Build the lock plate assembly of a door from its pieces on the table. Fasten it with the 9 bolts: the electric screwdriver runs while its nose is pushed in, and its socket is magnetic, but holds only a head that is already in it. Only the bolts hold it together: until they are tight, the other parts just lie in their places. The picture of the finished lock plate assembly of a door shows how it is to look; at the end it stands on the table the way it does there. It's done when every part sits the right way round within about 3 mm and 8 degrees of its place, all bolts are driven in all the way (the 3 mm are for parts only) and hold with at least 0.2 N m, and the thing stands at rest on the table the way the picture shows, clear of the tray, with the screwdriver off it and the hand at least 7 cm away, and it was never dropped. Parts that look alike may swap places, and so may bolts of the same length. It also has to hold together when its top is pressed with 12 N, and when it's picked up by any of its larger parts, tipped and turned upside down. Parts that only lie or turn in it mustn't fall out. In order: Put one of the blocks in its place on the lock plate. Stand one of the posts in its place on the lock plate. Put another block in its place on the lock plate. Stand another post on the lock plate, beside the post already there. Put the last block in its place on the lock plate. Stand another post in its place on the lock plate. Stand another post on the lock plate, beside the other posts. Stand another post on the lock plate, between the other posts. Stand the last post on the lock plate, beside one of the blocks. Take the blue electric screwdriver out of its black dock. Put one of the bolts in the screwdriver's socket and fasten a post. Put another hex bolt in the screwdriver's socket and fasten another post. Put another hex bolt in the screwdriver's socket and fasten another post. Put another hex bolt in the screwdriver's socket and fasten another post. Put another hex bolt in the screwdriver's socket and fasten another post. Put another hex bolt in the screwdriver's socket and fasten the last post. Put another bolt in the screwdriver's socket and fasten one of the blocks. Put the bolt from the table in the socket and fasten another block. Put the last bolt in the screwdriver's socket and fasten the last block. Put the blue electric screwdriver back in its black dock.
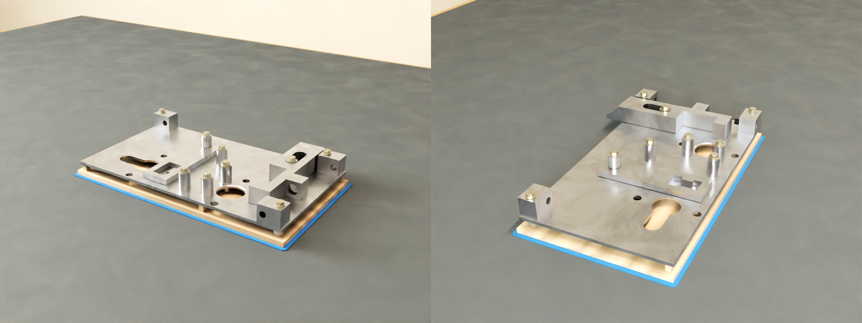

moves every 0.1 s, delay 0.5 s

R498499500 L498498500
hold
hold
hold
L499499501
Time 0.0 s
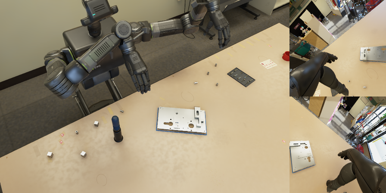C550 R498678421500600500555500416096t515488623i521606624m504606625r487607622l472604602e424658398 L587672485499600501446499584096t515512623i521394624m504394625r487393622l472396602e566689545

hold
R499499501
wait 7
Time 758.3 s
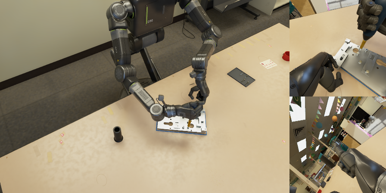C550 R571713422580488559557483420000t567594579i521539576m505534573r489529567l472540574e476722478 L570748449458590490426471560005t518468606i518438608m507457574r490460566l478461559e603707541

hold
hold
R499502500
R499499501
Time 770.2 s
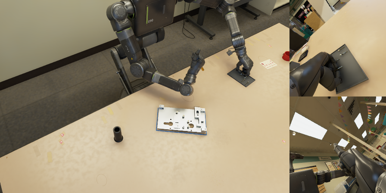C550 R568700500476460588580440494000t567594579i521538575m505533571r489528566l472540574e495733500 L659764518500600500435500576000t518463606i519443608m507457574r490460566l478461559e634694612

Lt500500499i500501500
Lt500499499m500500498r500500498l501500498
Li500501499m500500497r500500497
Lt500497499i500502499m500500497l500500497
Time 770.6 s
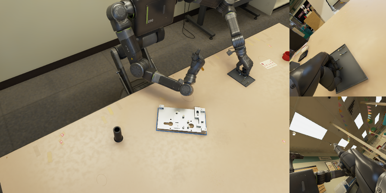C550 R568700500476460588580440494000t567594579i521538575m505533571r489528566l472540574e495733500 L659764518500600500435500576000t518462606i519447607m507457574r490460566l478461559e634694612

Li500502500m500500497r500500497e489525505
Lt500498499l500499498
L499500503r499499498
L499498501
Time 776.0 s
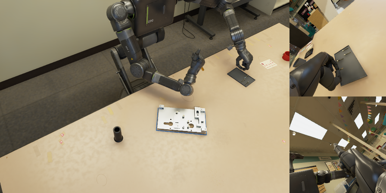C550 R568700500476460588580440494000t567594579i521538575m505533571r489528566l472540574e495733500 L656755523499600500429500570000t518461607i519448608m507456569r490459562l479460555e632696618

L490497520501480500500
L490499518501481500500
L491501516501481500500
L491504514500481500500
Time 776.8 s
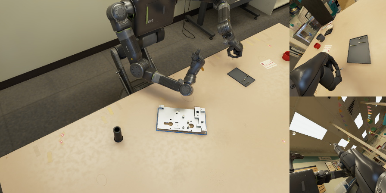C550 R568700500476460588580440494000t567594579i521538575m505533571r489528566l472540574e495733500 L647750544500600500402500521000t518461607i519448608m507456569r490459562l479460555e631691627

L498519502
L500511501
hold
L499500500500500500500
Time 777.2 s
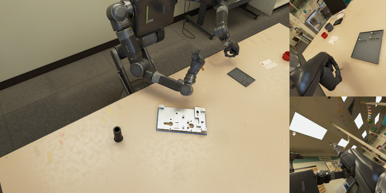C550 R568700500476460588580440494000t567594579i521538575m505533571r489528566l472540574e495733500 L644754548500600500400500500000t518461607i519448608m507456569r490459562l479460555e630694626

hold
hold
hold
hold
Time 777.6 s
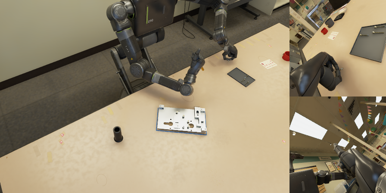C550 R568700500476460588580440494000t567594579i521538575m505533571r489528566l472540574e495733499 L644761549500600500400500495000t518461607i519448608m507456569r490459562l479460555e629698624

L498502499
L498505498
L498506499
L499504500
Lt500499500i500501500
Lt500501500i500499500
Lt500502500i500498500
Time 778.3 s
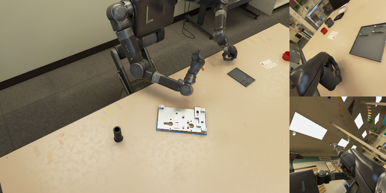C550 R568700500476460588580440494000t567594579i521538575m505533571r489528566l472540574e495733499 L644763548499600500400499495000t518461607i519448608m507456569r490459562l479460555e629700624

Lt500503500i500497500
Lt500506500i499493500m500500502r500500501l500500501
Li499492500r500500502l500501502
Li499494500r500501503l500501503
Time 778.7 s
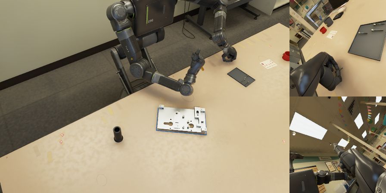C550 R568700500476460588580440494000t567594579i521538575m505533571r489528566l472540574e495733499 L644764548500600500400500495000t518461607i519448608m507456569r490459562l479460555e628700624

Lm499500502r500500502
Lm499500503r500500502
L499498501l501500501
L499494500m500500502
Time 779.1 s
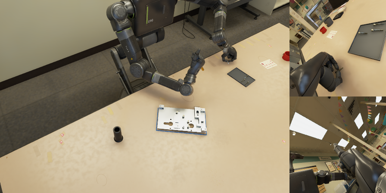C550 R568700500476460588580440494000t567594579i521538575m505533571r489528566l472540574e495733499 L644764548500600500400500495003t518467607i518441608m507456571r490459563l478460556e628700624

L499489501r500500501
L499485503l500500501
L499485507
L498487510
L498490513
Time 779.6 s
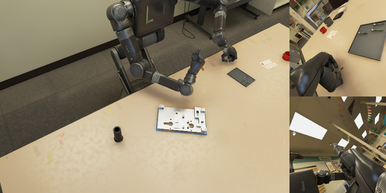C550 R568700500476460588580440494000t567594579i521538575m505533571r489528566l472540574e495733499 L644764548500600500400500495005t518468607i518438608m506457573r490460565l478461558e628700624

L497492512
L498495509
L499497505
L499498502
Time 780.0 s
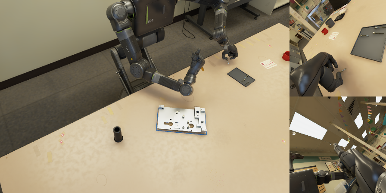C550 R568700500476460588580440494000t567594579i521538575m505533571r489528566l472540574e495733499 L644759550500600500400500495006t518468607i518438608m506457574r490460566l479461560e629697625

hold
hold
hold
hold
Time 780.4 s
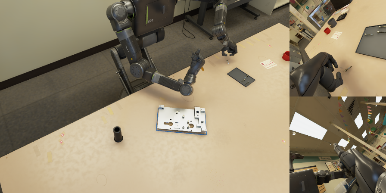C550 R568700500476460588580440494000t567594579i521538575m505533571r489528566l472540574e495733499 L643756554500600500400500495006t518468607i518438608m506457574r490460566l479461560e630692629

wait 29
L499499499500503500500
L499499498500508500500
L500498498500513500500
L500498497500517500500
L500498496500519500500
L499499496500519500500
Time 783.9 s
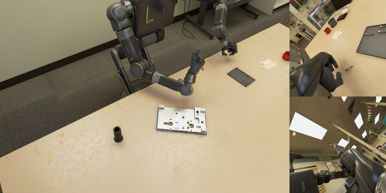C550 R568700500476460588580440494000t567594579i521538575m505533571r489528566l472540574e495733499 L643756555500600500400500496006t518468607i518438608m506457574r490460566l479461560e630691630

L500499497500520500500
L500498497499519500500
L500498498499519500500
L499498497500519500500
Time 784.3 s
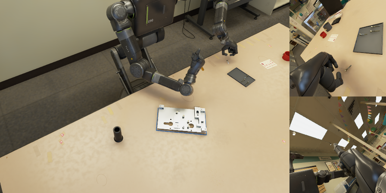C550 R568700500476460588580440494000t567594579i521538575m505533571r489528566l472540574e495733499 L644756554499600500401499516006t518468607i518438608m506457574r490460566l479461560e630685633

L499499497500519500500
L499499497500519500500
L500498498500519500500
L500498498499519500500
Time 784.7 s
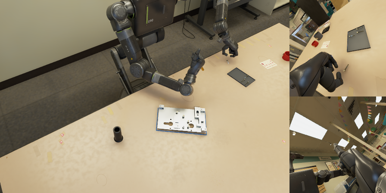C550 R568700500476460588580440494000t567594579i521538575m505533571r489528566l472540574e495733499 L644756552499600500410499543006t518468607i518438608m506457574r490460566l479461560e630678636

L499498498499519500500
L499499497500519500500
L499499497500520500500
L500499497500519500500
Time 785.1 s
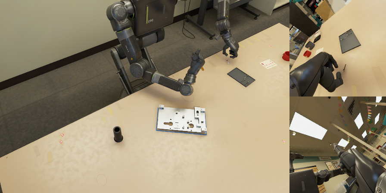C550 R568700500476460588580440494000t567594579i521538575m505533571r489528566l472540574e495733499 L644756551500600501425499566006t518468607i518438608m506457574r490460566l479461560e629672638

L499499498500519500500
L499499498500519500500
L500499498500520500500
L499499498500520500500
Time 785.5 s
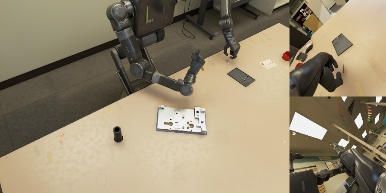C550 R568700500476460588580440494000t567594579i521538575m505533571r489528566l472540574e495733499 L644756550500600501444499583006t518468607i518438608m506457574r490460566l479461560e629669639

L499499498500519500500
L499499498500519500500
L498499497499520500500
L498499497499520500500
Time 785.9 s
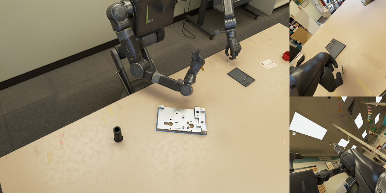C550 R568700500476460588580440494000t567594579i521538575m505533571r489528566l472540574e495733499 L644756550500600501469499595006t518468607i518438608m506457574r490460566l479461560e629669639

L498499498500520500500
L498499498500520500500
L498499498500520500500
L499500499500519500500
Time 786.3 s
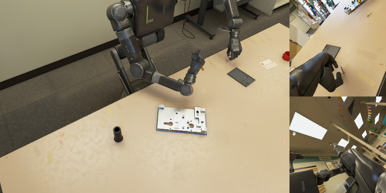C550 R568700500476460588580440494000t567594579i521538575m505533571r489528566l472540574e495733499 L645756549500600501500499600006t518468607i518438608m506457574r490460566l479461560e630672638

L499500499500519500500
L498500499500519500500
L498500499500519499500
L499499498500519499500e503514486
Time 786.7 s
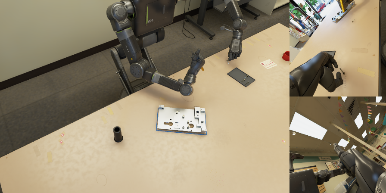C550 R568700500476460588580440494000t567594579i521538575m505533571r489528566l472540574e495733499 L644756548499600500528500596006t518468607i518438608m506457574r490460566l479461560e630678636

L499500498501520500500
L499499498501520500500
L498500499500519500500
L498501499500519500500
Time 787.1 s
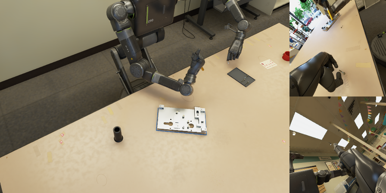C550 R568700500476460588580440494000t567594579i521538575m505533571r489528566l472540574e495733499 L644757547499600500551500586006t518468607i518438608m506457574r490460566l479461560e631683633

L498502499500518500500
L498502500500517500500
L498504500500514500500
L498508500501509499500
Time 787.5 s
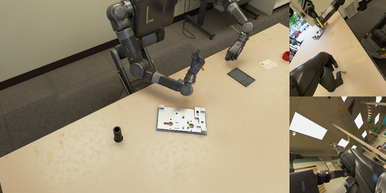C550 R568700500476460588580440494000t567594579i521538575m505533571r489528566l472540574e495733499 L644757546500600500576500566006t518468607i518438608m506457574r490460566l479461560e632691625

L499509500501505499500
hold
hold
L499498501
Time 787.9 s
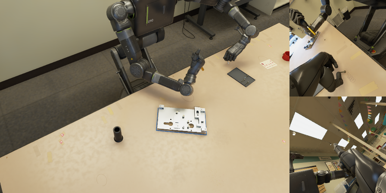C550 R568700500476460588580440494000t567594579i521538575m505533571r489528566l472540574e495733499 L644758546500600500590500544006t518468607i518438608m506457574r490460566l479461560e632696618

hold
hold
hold
hold
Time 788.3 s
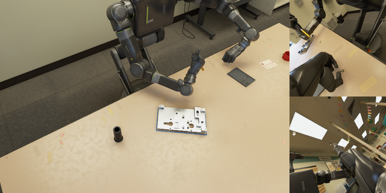C550 R568700500476460588580440494000t567594579i521538575m505533571r489528566l472540574e495733499 L644762546500600501593500538006t518468607i518438608m506457574r490460566l479461560e632697616

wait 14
L499500500
L499503501500501500500
L499505501
L499504500500501500500
hold
L499500500
hold
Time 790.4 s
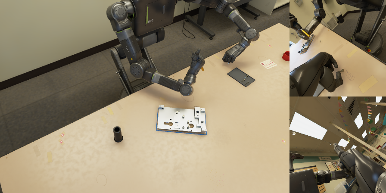C550 R568700500476460588580440494000t567594579i521538575m505533571r489528566l472540574e495733499 L644762546500600501593500538006t518468607i518438608m506457574r490460566l479461560e632697616

L498500501
hold
L499499500
L499499500t500495500i501505500
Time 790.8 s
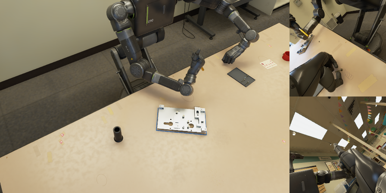C550 R568700500476460588580440494000t567594579i521538575m505533571r489528566l472540574e495733499 L644764546500600501593500537006t518468607i518438608m506457574r490460566l479461560e632698616

hold
Li501505500
Li500505500
Li500505500
Lt499499500i500505500
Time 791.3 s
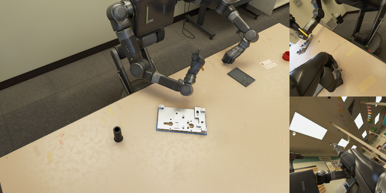C550 R568700500476460588580440494000t567594579i521538575m505533571r489528566l472540574e495733499 L644764546500600501593500537006t518468607i518438608m506457574r490460566l479461560e632698616

Lt500498499
L499499500t500496499
L499500500t500501500i500501499
Lt500499499i501504498m500500499r500500499l500500499
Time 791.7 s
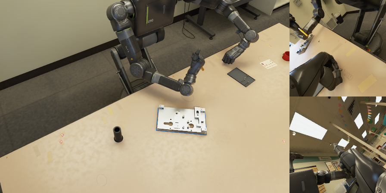C550 R568700500476460588580440494000t567594579i521538575m505533571r489528566l472540574e495733499 L644764546500600501593500537000t518463607i519445608m506457574r490460566l479461560e632698616

Li501504497m500500497r500500497l500500497
hold
Lt500497499m500500497r500500497
L499500500i500503499m500500497r500500497l501499498
